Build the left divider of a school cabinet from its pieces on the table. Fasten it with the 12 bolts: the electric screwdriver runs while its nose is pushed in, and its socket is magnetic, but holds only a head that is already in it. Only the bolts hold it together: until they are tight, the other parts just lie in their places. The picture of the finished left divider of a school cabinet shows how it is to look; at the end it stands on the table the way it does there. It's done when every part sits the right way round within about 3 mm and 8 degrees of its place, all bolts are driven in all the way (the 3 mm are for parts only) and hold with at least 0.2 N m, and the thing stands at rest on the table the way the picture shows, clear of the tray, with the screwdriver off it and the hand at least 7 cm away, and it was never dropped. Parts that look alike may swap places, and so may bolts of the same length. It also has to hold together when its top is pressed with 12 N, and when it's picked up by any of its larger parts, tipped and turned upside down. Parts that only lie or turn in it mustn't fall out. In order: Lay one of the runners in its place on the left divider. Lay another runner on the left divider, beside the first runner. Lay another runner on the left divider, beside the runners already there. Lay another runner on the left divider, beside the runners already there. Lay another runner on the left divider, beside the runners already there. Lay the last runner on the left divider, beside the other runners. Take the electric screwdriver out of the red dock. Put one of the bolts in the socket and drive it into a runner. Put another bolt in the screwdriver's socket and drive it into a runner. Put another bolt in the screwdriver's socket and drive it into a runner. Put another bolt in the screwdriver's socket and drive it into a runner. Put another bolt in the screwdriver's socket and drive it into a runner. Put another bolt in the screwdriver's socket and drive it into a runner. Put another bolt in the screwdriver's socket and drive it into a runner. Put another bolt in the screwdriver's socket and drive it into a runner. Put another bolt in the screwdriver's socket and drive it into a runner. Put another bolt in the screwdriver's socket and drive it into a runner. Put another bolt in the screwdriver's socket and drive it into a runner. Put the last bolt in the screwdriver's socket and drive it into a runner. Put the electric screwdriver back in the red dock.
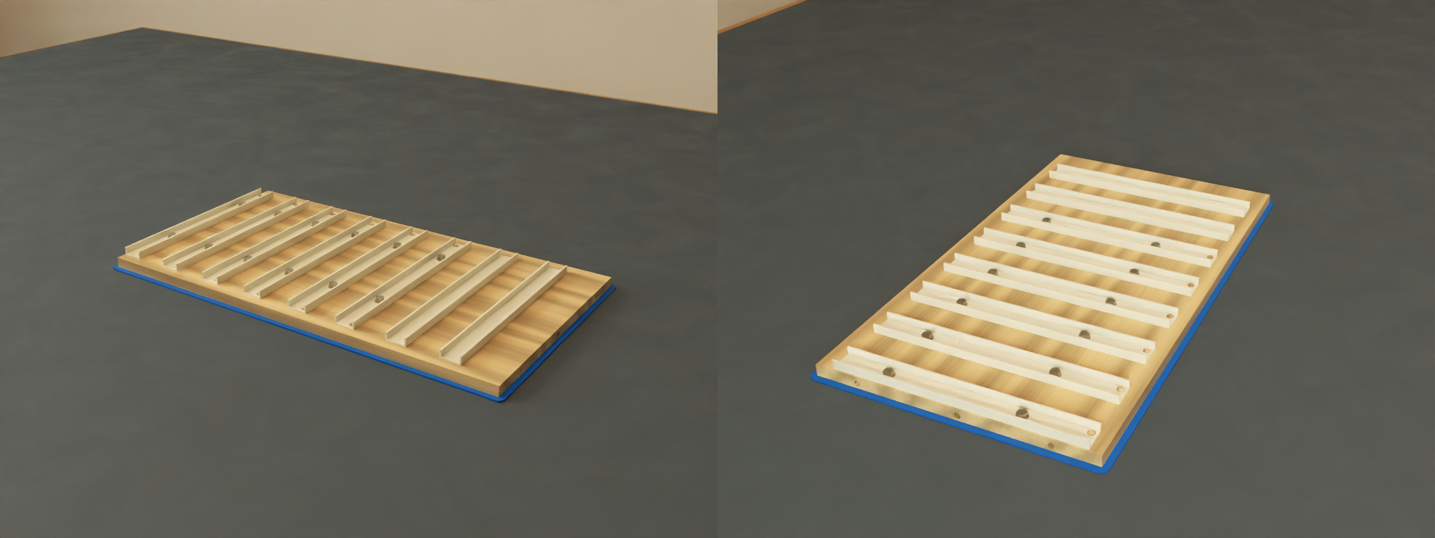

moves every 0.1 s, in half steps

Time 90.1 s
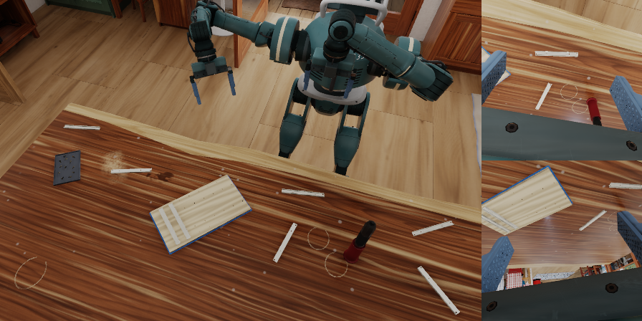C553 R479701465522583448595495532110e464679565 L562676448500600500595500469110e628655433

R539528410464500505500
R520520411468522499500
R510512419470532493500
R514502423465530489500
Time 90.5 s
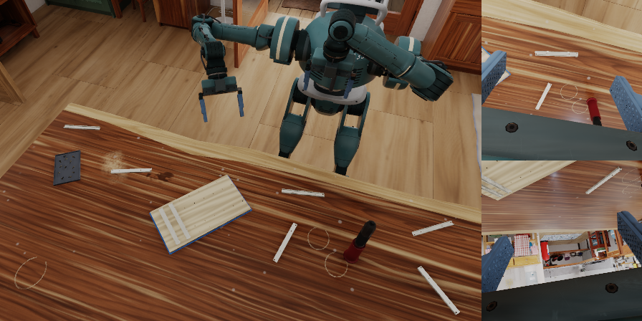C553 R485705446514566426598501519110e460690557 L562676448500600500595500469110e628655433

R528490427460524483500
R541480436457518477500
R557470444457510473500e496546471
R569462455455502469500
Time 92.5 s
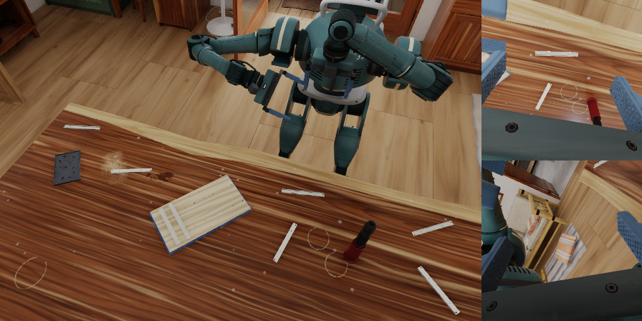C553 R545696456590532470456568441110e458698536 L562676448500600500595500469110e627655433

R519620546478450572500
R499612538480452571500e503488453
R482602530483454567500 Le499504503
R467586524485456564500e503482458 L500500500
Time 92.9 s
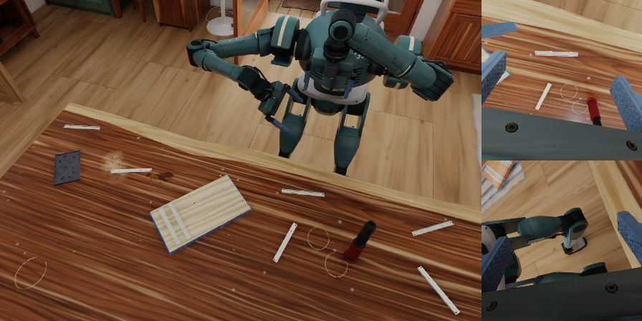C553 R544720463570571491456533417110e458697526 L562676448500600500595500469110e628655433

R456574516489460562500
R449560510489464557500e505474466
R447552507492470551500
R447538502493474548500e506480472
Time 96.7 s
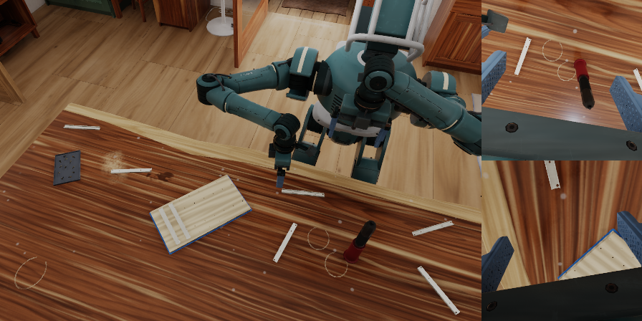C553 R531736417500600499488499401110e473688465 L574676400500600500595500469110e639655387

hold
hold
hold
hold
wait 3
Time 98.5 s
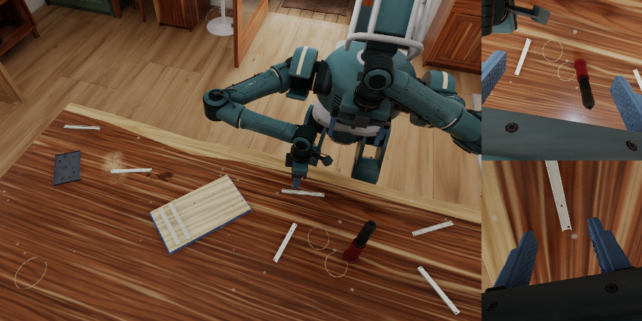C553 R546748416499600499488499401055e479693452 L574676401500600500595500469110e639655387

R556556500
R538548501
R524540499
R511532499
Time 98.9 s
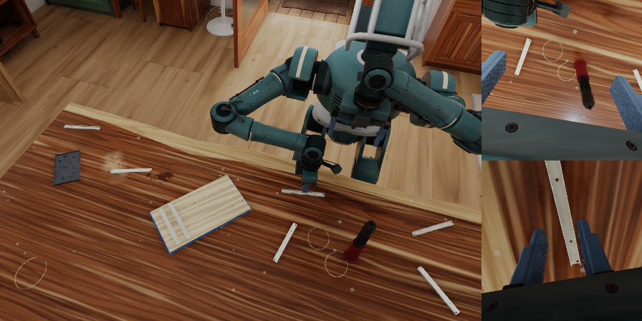C553 R555760416500600499488499401033e484699444 L574676401500600500595500469110e639655387

R502528499
R500520500
R500508500
Re501492497
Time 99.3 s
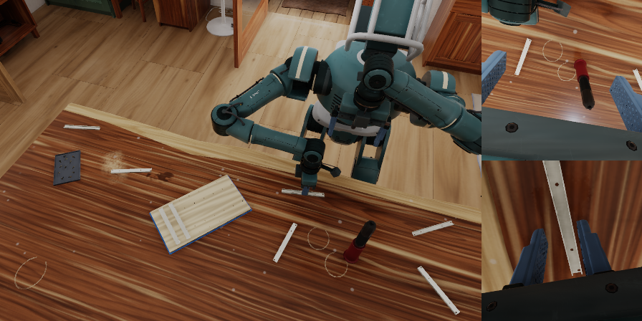C553 R555763416500600499488499401033e485702444 L574676401500600500595500469110e639655387

hold
hold
hold
hold
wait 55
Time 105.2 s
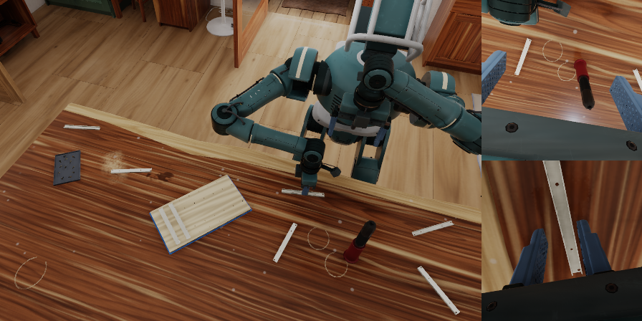C553 R555763416500600499488499401033e485701444 L574676401500600500595500469110e639656387

R495512498500502500500
R488524495501504502500
R489526497
R495520498
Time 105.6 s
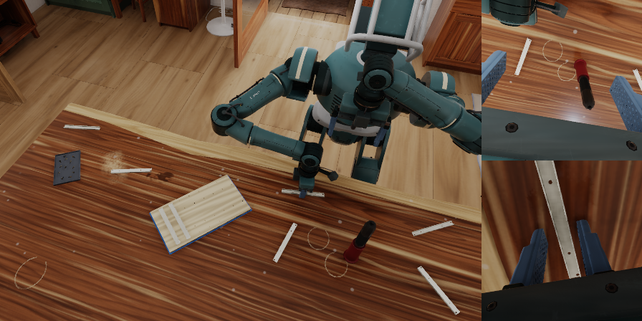C553 R554767416499600499486499401033e485702444 L574676401500600500595500469110e639656387

R497512499
hold
hold
R500500500500500500475
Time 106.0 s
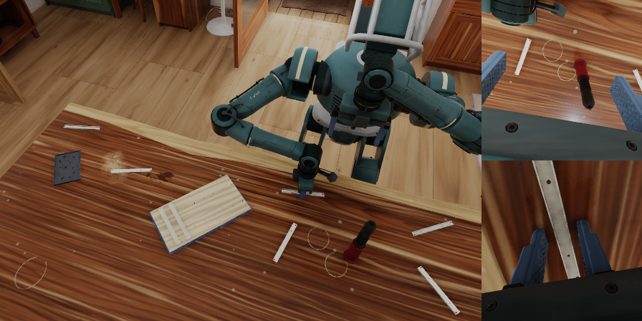C553 R553768416499600499486499401033e484703445 L574676401500600500595500469110e639656387

hold
hold
hold
hold
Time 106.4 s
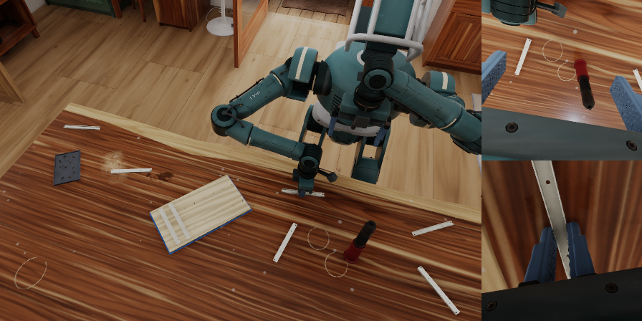C553 R553768416499600499486499401013e484703445 L574676401500600500595500469110e639656387

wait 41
R500498500
R499486498 L508510494e514496497
R497470499 L517522485500498500494e533492494
R482452500500504500500 L530536471500494500500e555490494
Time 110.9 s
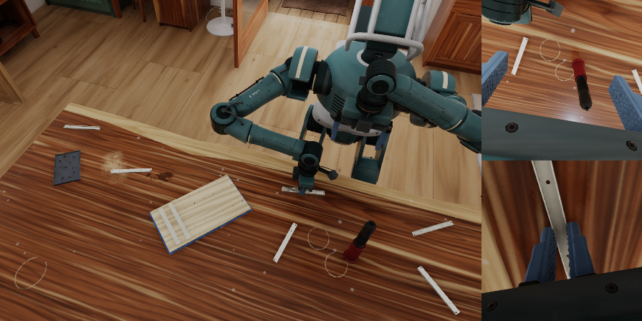C553 R553764415499600499486499401013e484701445 L576679399500600500595500470104e642655387

R462440501500508500500 L541550461500492500489e571488498
R438444502500518500500 L551558456500488500500e581488501
R417462504500528500500 L559560452500484500490e580502497
R405478504500538500500 L557562448500482500500
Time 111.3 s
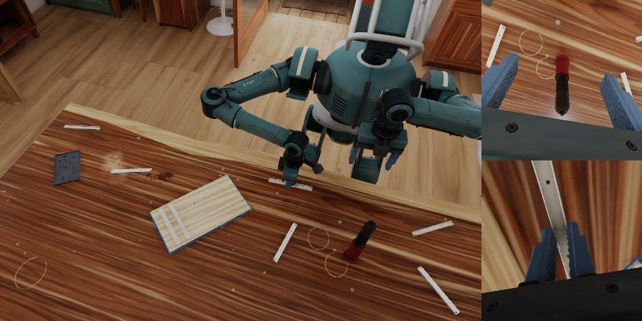C553 R537754416499600499470499405013e476695457 L588692389500600499598500480086e659653386

R403486503500542500500 L552566448500480500488
R401492504500544500500 L555564449500478500500
R400496506500546500500 L564562449500478500488
R403504507501546502500 L565562447500478500500e564536503
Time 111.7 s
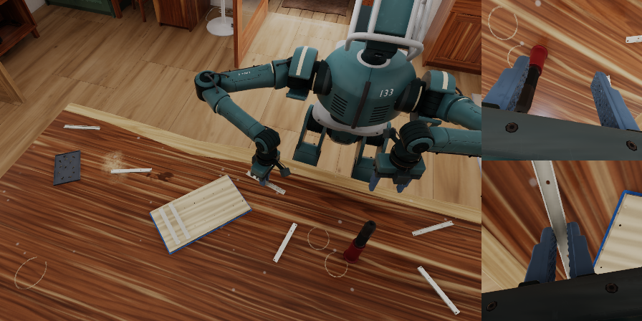C553 R516752417500600499440499420013e470694475 L601706378500600500600500496065e673662384

R405510504501544502500 L561566444500478500488
R409516502500542500500 L557564444500478500500
R415518501500538500500 L555562449500478500488
R433522501501530502500 L554562452499478498500
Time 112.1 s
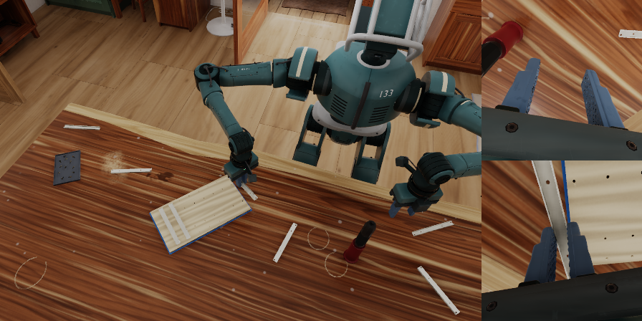C553 R496756417499600500418499442013e469694487 L613720366500600500599500513044e685671385

R456526502501520502500 L552560453499480498487
R478528500498510501500 L551560451500480500500e534526510
R493526499 L553562450500478500500
R500516500500500500500 L554562448500478500500
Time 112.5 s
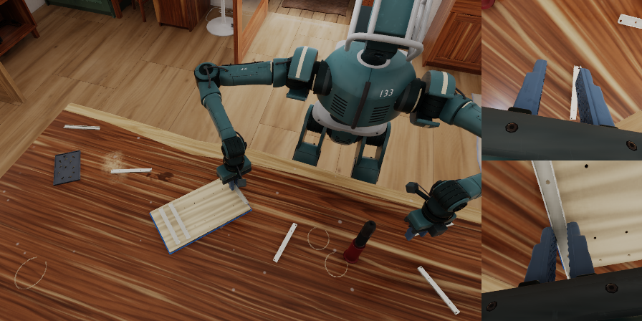C553 R492761417499600499415499448013e469695489 L623732357500600500596500527032e692677387

R502506499 L553562446500478500500
L553560446497480499500
L556562447497482499500
L555562449500486500500
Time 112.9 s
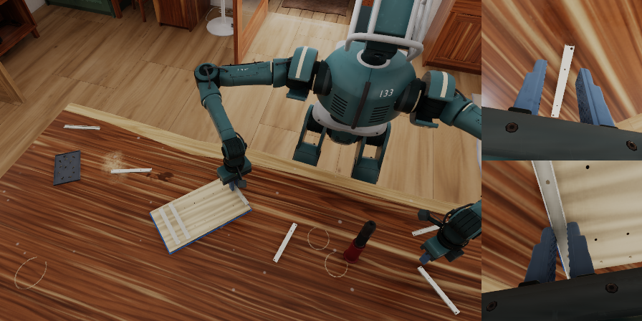C553 R492761417499600500415499448013e469696488 L637748344500600500591500542032e696684388

L551562454500488500500
L539556467498492501500
L524546481498496501500e500510500
Re499494498 L509538491
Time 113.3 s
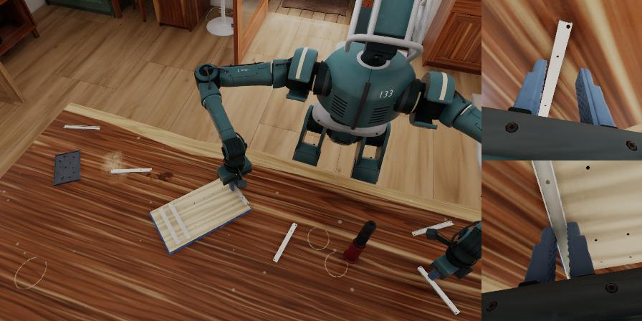C553 R492762417499600500415499448013e469696488 L645759338500600500588500547032e697688389

L502530495
L499520498
hold
hold
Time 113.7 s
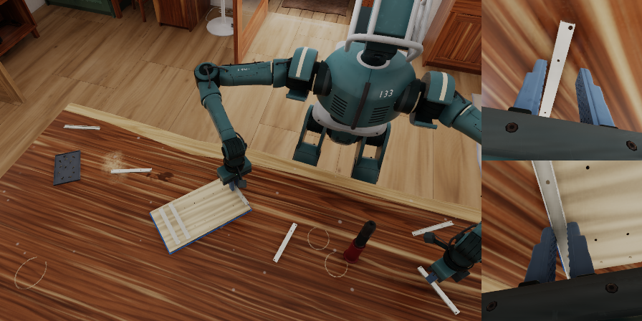C553 R492761417499600500415499448013e469695488 L644763337500600500588500547032e696689388

R500500500
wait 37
R502504499
R504512498501502502500
R504516498
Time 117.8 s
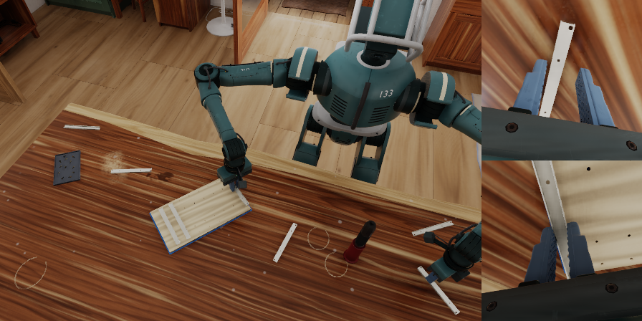C553 R492763417499600500414499448013e469695487 L644763337500600500588500547032e696689388

R502516499
R501514502502500499500
R500510500
R499508498
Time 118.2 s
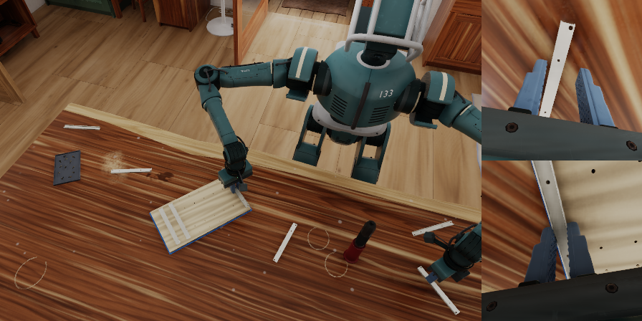C553 R493766417499600501414500448013e469696486 L644763337500600500588500547032e696689388

R499508498
R499508498
R498508496
hold
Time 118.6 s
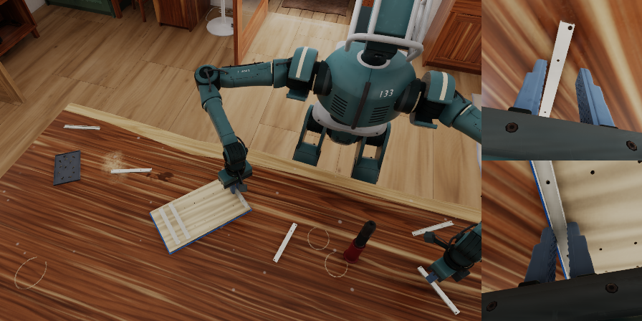C553 R493766417499600501414500448013e469696486 L644763337500600499588501547032e696689388

R501510497
R502510499
hold
R499510498500500500500
hold
R500510496
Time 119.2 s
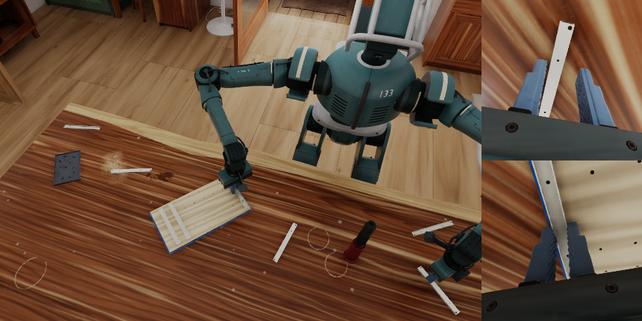C553 R493766417499600501414499449013e469696486 L645763337500600499588501547032e696689388

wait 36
R501510497
hold
R502510499
hold
R500510500
R498510501
hold
hold
R500510500
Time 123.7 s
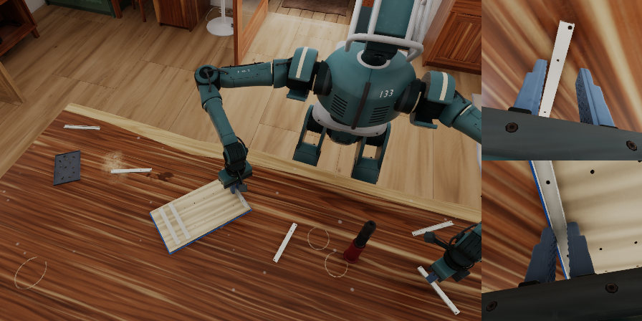C553 R493766417498600501414499449013e469696486 L645763337500600500588501547032e696689388

hold
hold
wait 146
L497506499
L493518499
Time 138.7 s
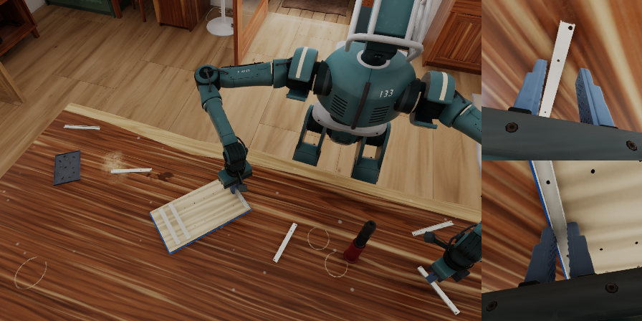C553 R493766417499600501414499449013e469696486 L644763337500600500588501547032e696689388

L490528498501502497500
L495528498
L498520501
L500510500
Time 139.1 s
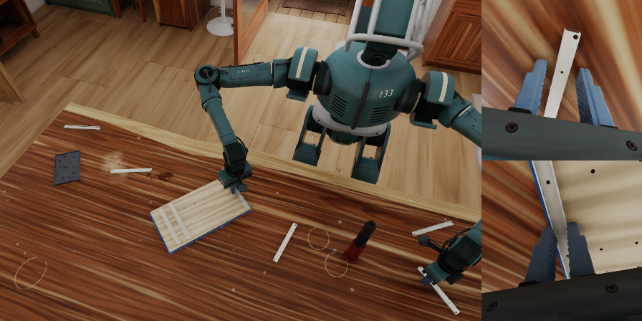C553 R493766417499600501414499449013e469696486 L643768337501600500589499546032e694691387

hold
hold
L500500500500500500475
hold
hold
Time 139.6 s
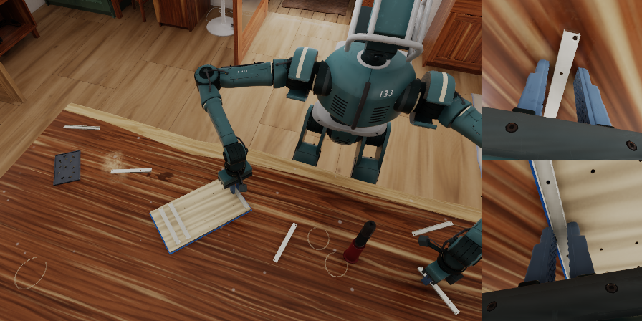C553 R493766417499600501414499449013e469696486 L643769337501600500589499546023e694691387

hold
hold
hold
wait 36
R499508498500500500514
